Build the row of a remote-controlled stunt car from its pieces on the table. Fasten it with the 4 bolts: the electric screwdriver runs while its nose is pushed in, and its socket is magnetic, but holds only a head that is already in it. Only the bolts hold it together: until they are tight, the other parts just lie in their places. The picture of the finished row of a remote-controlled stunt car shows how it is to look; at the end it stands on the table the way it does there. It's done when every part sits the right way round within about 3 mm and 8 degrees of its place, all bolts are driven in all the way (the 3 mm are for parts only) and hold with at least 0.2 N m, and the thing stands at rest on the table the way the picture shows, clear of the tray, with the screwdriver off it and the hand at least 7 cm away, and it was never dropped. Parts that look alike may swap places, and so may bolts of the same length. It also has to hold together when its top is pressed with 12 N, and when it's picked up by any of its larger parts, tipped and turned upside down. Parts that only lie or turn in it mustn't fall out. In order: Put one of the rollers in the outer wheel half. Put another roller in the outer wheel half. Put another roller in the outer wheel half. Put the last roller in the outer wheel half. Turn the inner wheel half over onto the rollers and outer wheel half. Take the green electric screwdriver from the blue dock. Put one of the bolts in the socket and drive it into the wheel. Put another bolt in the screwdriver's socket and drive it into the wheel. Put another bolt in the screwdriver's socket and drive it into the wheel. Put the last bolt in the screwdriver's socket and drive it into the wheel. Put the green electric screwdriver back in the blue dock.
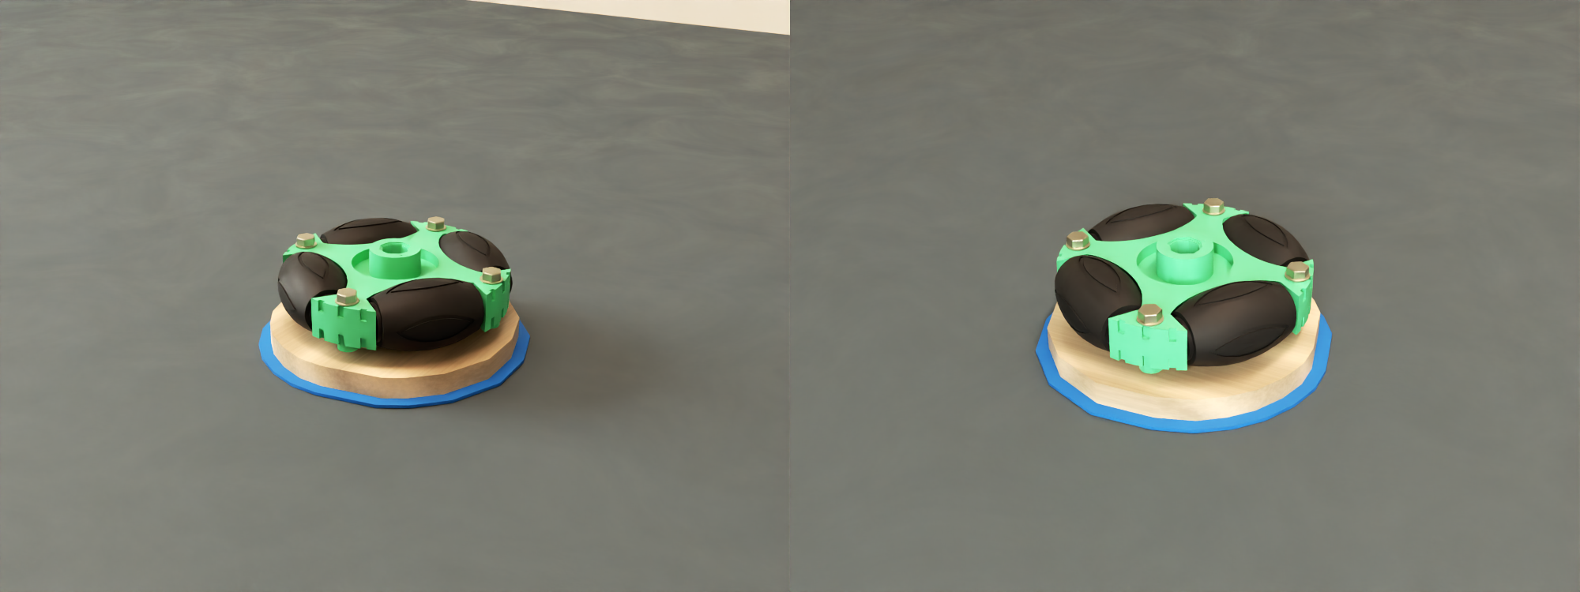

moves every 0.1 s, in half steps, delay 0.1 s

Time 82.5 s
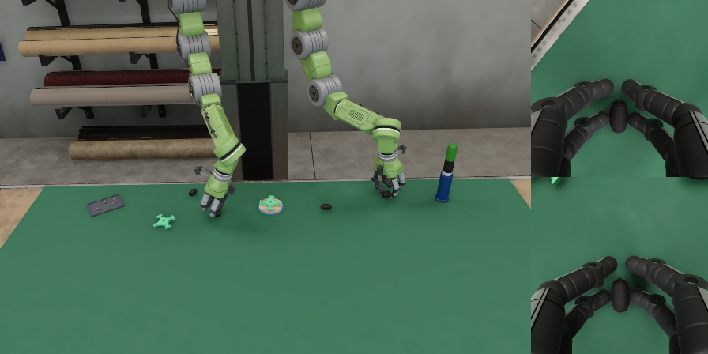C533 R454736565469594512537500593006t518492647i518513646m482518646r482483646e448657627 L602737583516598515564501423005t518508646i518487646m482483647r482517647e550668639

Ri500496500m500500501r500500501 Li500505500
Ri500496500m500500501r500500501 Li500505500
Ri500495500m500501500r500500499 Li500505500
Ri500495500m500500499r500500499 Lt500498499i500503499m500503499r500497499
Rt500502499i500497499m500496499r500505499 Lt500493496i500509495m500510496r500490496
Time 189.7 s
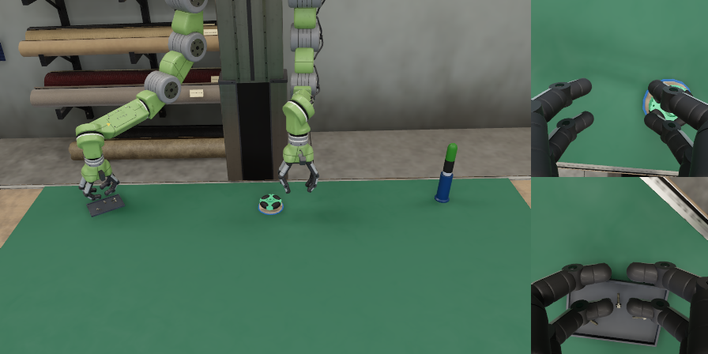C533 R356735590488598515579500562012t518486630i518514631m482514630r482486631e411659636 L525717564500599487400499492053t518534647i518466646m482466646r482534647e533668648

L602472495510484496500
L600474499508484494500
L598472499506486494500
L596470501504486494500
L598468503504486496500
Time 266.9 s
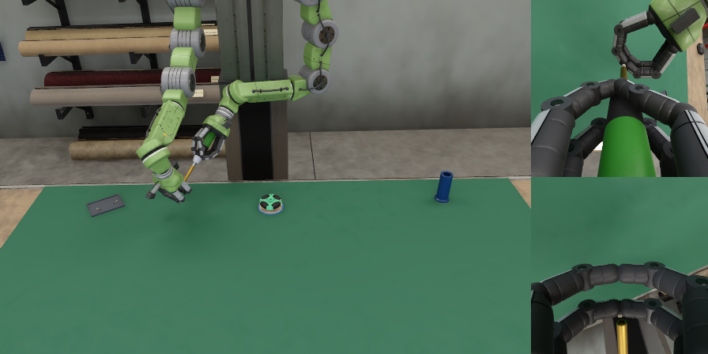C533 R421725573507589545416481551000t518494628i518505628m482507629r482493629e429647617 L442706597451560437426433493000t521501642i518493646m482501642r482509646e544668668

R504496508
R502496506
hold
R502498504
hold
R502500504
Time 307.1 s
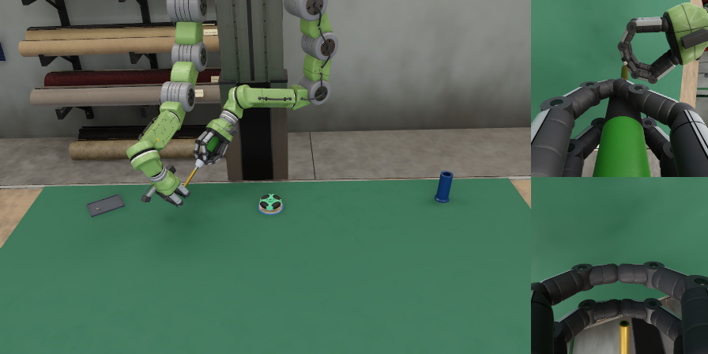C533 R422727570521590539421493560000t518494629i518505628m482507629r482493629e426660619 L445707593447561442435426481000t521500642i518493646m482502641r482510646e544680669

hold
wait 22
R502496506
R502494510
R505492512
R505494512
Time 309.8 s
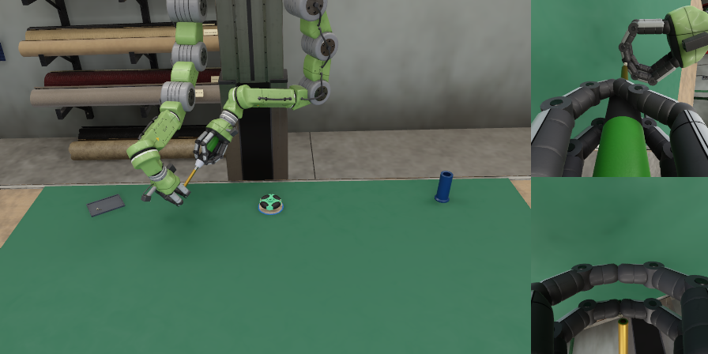C533 R422727570521590539421493561000t518494629i518505628m482507629r482493629e427661620 L444707593447561441436426481000t521500642i518493646m482502641r482510646e544680669

R504494508
R502498506
hold
R502498504
R502498504
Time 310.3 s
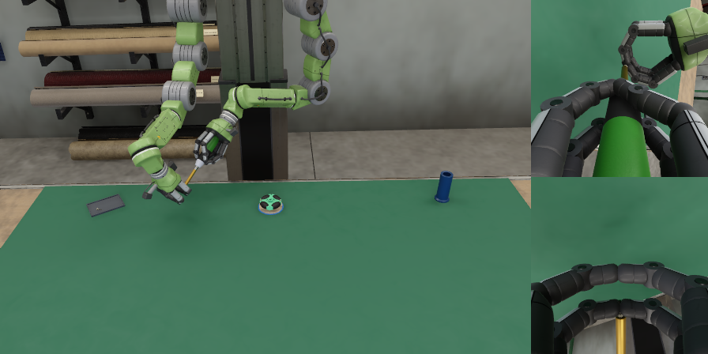C533 R423726572521590539421493561000t518494629i518505628m482507629r482493629e427661621 L444707593447561441436426481000t521500642i518493646m482502641r482510646e544680669

hold
R502500504
R502500504498500502500
R502498502496500504500
R500496500492500506500
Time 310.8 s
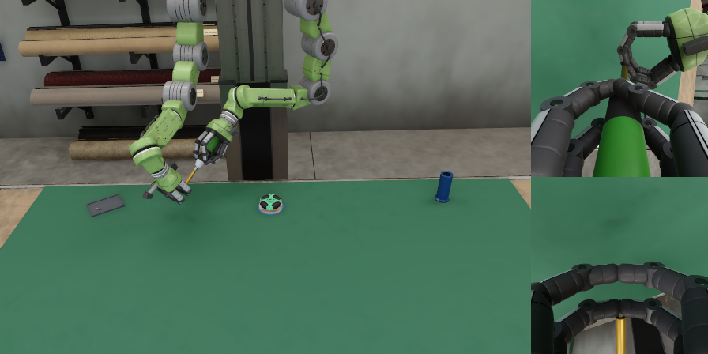C533 R423726572520590538421493561000t518494629i518505628m482507629r482493629e427661622 L444707593447561441436426481000t521500642i518493646m482502641r482510646e544680669

R500494502492500506500
R502494502490500506500
R502494502490500508500
R502494504492500508500
hold
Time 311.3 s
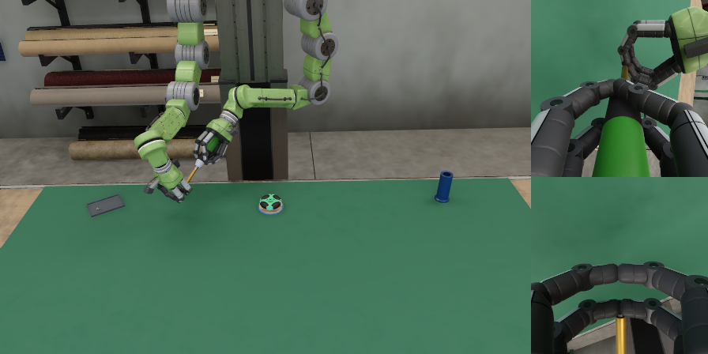C533 R423725572514594531421492561000t518494629i518505628m482507629r482493629e429664627 L444707594447561441436426481000t521500642i518493646m482502641r482510646e544680669

R500498500
hold
hold
R498500498
R496502496 L502496504
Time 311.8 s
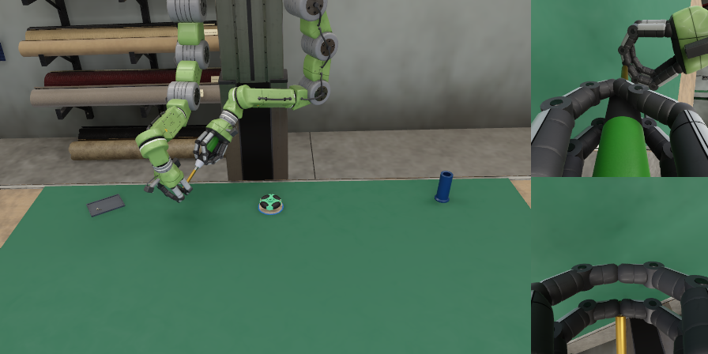C533 R423725572513594530421492561000t518494629i518505628m482507629r482493629e430664628 L444707593447561441436426481000t521500642i518493646m482502641r482510646e544680669

R494506494
R494508492
R496506492t500505498m500493497r500507497
R496506494m500492496r500508496
R498502496498500500500t500506497i500491495m500491495r500509495
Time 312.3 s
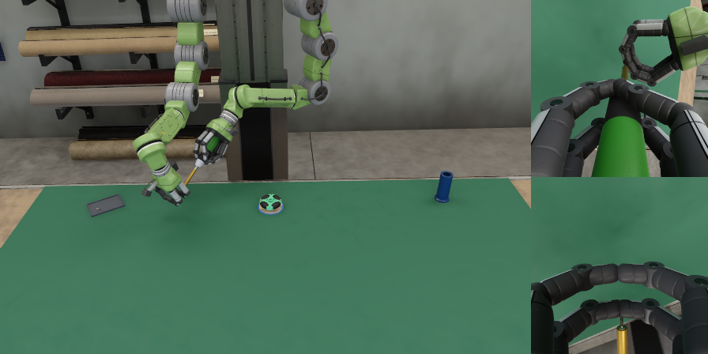C533 R421727570513594530421492561000t518494629i518505628m482505629r482495629e429664625 L445707594447561441436426481000t521500642i518493646m482502641r482510646e544680669

Rt500507496i500490494m500490494
Rr500510494
hold
hold
R500500502
hold
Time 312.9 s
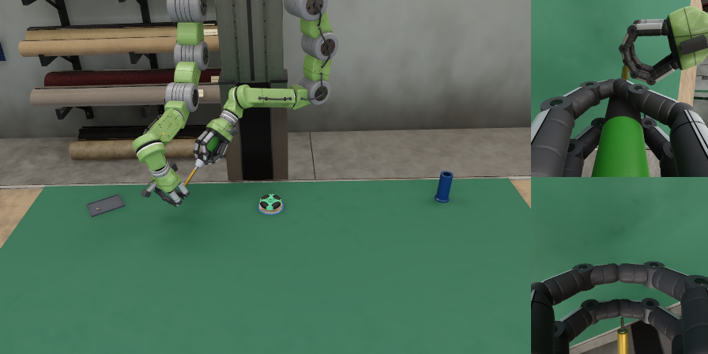C533 R421727569513595529421492561000t518494629i518505629m482505629r482495629e428664625 L445707594447561441436426481000t521500642i518493646m482502641r482510646e544680669

hold
hold
hold
hold
hold
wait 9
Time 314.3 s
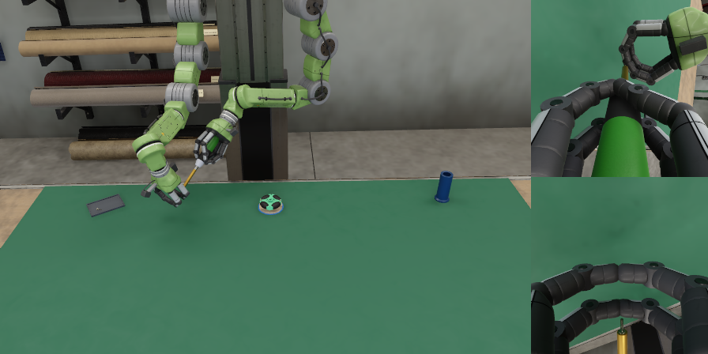C533 R421728569513595529421492561000t518494629i518505629m482505629r482495629e428664625 L445707594447561441436426481000t521500642i518493646m482502641r482510646e544680669

hold
hold
hold
hold
hold
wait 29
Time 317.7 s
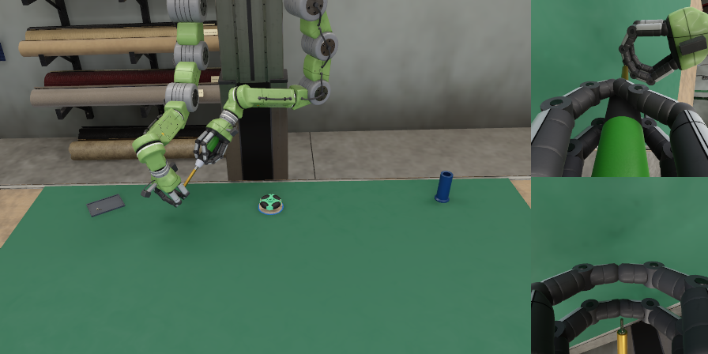C533 R421728569513595529421492561000t518494629i518505629m482505629r482495629e428664625 L445707594447561441436426481000t521500642i518493646m482502641r482510646e544680669

hold
hold
hold
hold
hold
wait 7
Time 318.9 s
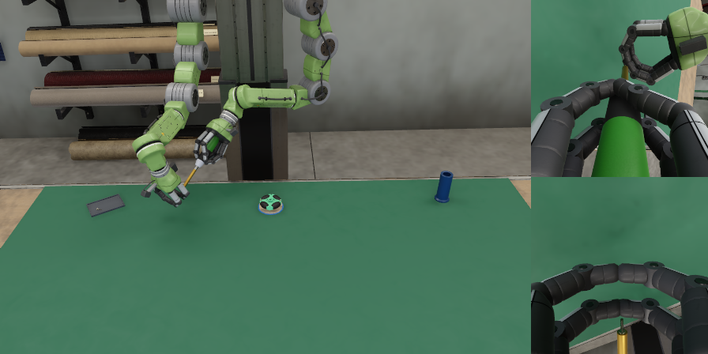C533 R421728569513595529421492561000t518494629i518505629m482505629r482495629e428664625 L445707594447561441436426481000t521500642i518493646m482502641r482510646e544680669

hold
hold
hold
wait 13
R498500500500506502500t500505497i500492496m500492495r500508495 L506496504502496502500
R492502498502512502500t500502499i500497499m500497498r500503498 L514492505504492502500
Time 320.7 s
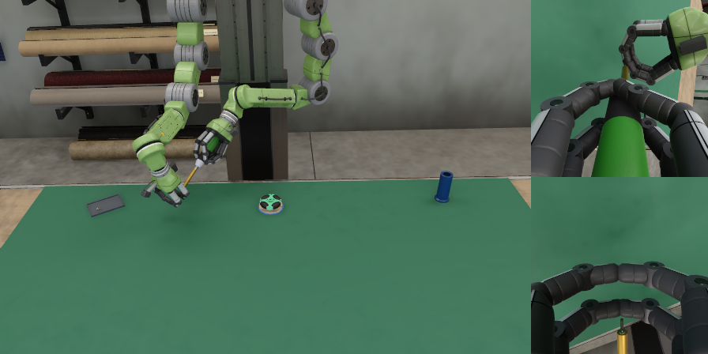C533 R421728569513595529422492562000t518494629i518505629m482505629r482495629e428664625 L445707594447561441436426480000t521500642i518493646m482502641r482510646e544680669

R480502497508528504500t500494501i500506501m500507501r500493501 L530488504512480503500
R470502498514546505500t500498501i500503501m500503501r500497501 L544482498522466505500
R464502500516558509500t500493501i500508502m500508502r500491502 L554482491532454506500
R462502504519566511500i500506501m500506501 L559484485536446506500
R464500504518568509500 L561486483538442506500
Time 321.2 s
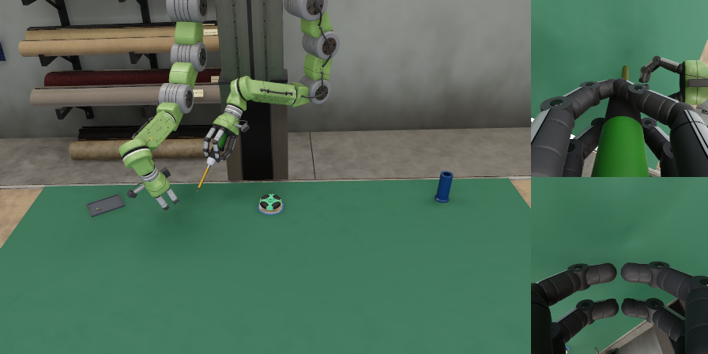C533 R415728569520592533450480584006t518489631i518511630m482510630r482490630e424662620 L455704593461570441449430450000t521500642i518493646m482502641r482510646e545679669

R464500504518568509500t500498500 L563486481538440508500
R462500506519568511500 L563486479538440508500
R460500506521570511500 L563486479538442506500
R462500506521570511500 L563484479538442506500
R462500506519568511500 L565484479538442506500
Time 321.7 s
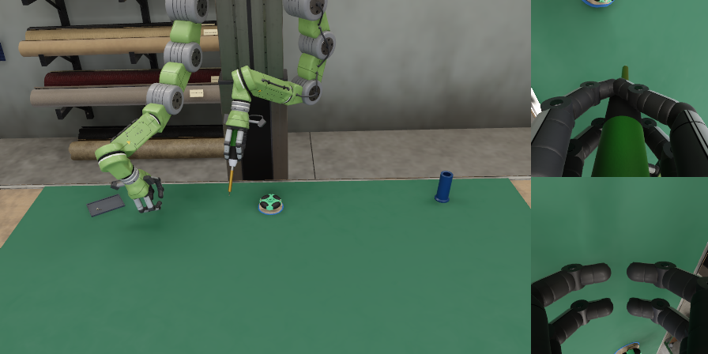C533 R406728569534588533512461591013t518486631i518514631m482514631r482486631e416661617 L473702587483587454491453412000t521500642i518493646m482502641r482510646e536678665

R464500508519568511500 L567484479540442508500
R466498508518568509500 L567484479540442508500
R466500508520570509500 L569484479538442506500
R464500506521568511500 L569486479538442506500e488458453
R464500506519568511500e481508513 L561494483534448506500e496452462
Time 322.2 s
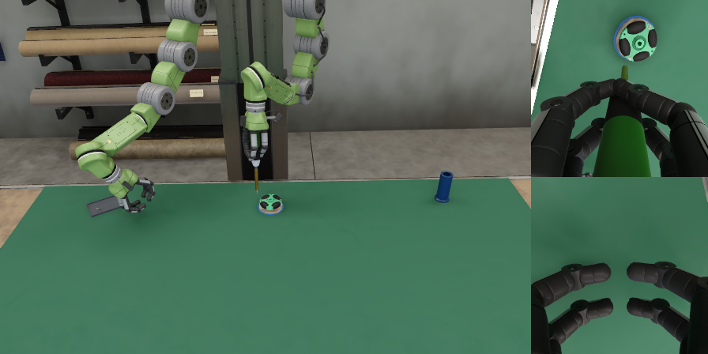C533 R398729569545586524566450557013t518486631i518514631m482514631r482486631e408661618 L490699582493598482542487410000t521500642i518493646m482502641r482510646e529673654

R466500508519568511500 L551500485528456505500
R466500510521570511500 L536506494520470503500e503472482
R462496508521570511500 L520506497510484501500
R462498510518570509500 L508508502504494500500
R464500510518570509500
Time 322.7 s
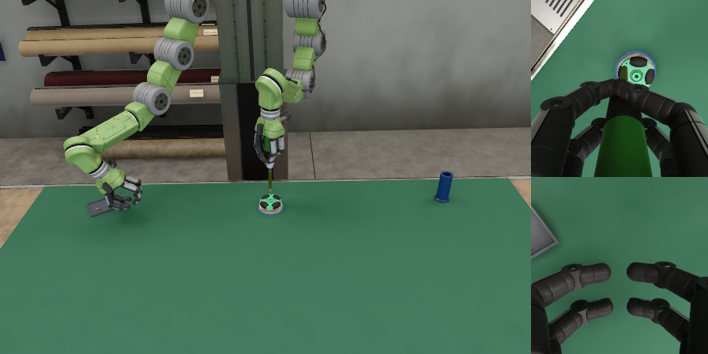C533 R388729568547588510588453496013t518486631i518514631m482514631r482486631e404663622 L500700580492600500567505426000t521500642i518493646m482502641r482510646e529665648

R466500510521568511500
R466498508521568511500
R466498506521568511500
R466498506519568511500
R466500508519570511500
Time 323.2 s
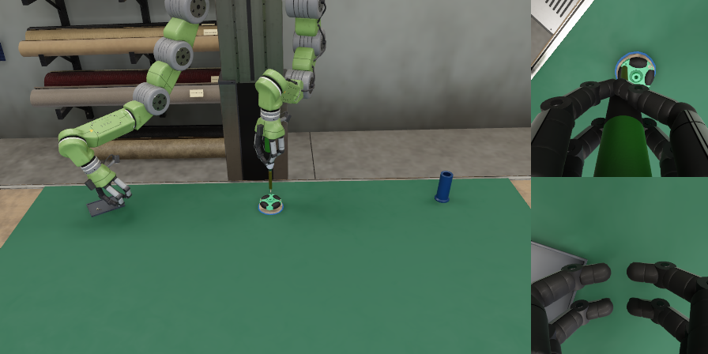C533 R377730568541591498569468436013t518486631i518514631m482514631r482486631e402665627 L500701580492600500567505426000t521500642i518493646m482502641r482510646e529665648

R468500508518570509500
R466498508520570509500
R466498508521570511500
R466498508521570511500
R468500508519568511500
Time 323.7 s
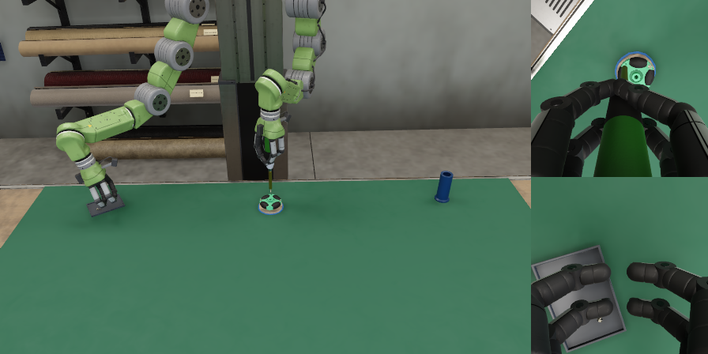C533 R366731569529595493517487402013t518486631i518514631m482514631r482486631e402667631 L500701580492600500567505426000t521500642i518493646m482502641r482510646e529665648

R470502505516562509500
R476506503514552507500
R484510501510534505500
R494512500504516504500
R500506502502506502500
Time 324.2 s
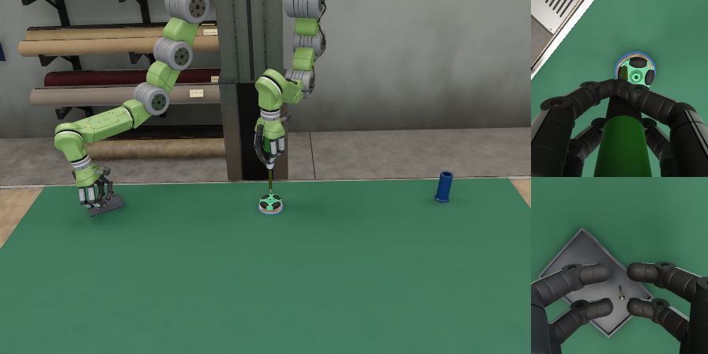C533 R357734570520598494473500404013t518486631i518514631m482514631r482486631e401666630 L500701580492600500567505426000t521500642i518493646m482502641r482510646e529665648

R502500502
hold
R502498502
hold
hold
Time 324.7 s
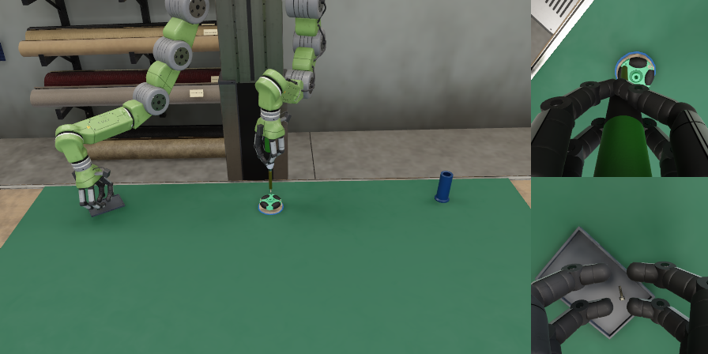C533 R357735570519598495471500404013t518486631i518514631m482514631r482486631e401666630 L500701580492600500567505426000t521500642i518493646m482502641r482510646e529665648

hold
hold
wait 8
L502500502
L506504502
L506508502e502498504
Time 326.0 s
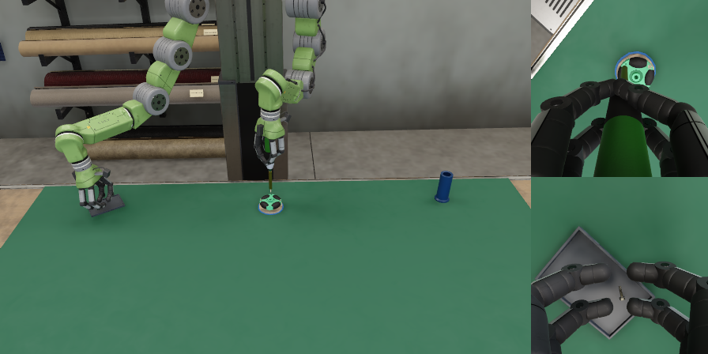C533 R357735570519598495471500404013t518486631i518514631m482514631r482486631e401666630 L500701580492600500567505426000t521500642i518493646m482502641r482510646e529665648

Re500504500 L504508502
L502508502e500496502
L502506500
L500500498
L500502502e500496500
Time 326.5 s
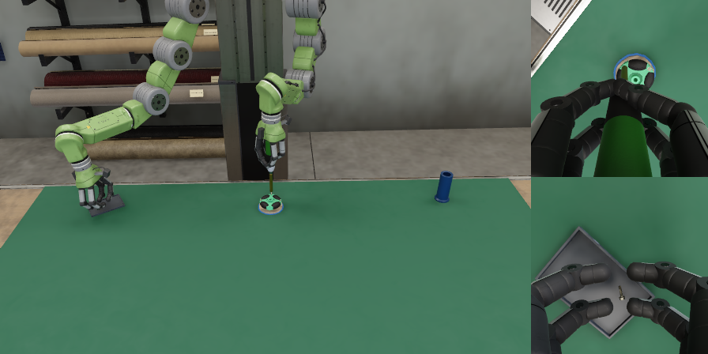C533 R357735570519598495471500404013t518486631i518514631m482514631r482486631e401666630 L500703580492600500567505426000t521500642i518493646m482502641r482510646e529665648

Re500506500 L500500502
L500502502e500496502
L502502502
L502498502
hold
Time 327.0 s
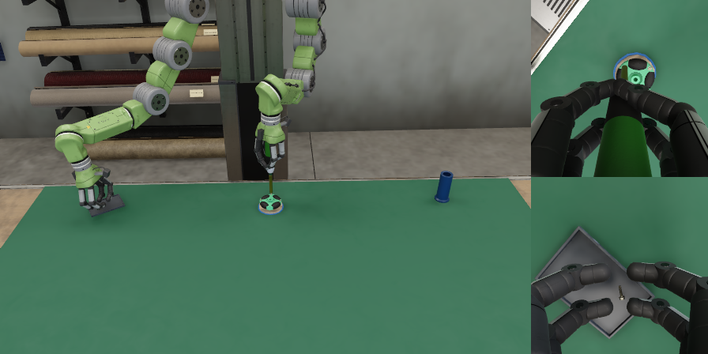C533 R357735570519598495471500404013t518486631i518514631m482514631r482486631e401666630 L500704580493600500567505426000t521500642i518493646m482502641r482510646e529664649

hold
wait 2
L502504502
L502512502
L502516502
L502520504
